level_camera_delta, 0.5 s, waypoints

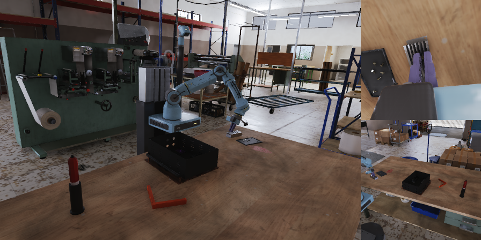R 388 515 1570, -37 91 -21, -50 0 87, 6. Base. Camera 559, 1 28 96, 100 -4 0

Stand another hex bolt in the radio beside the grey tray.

R500500500500499499504 B500500500
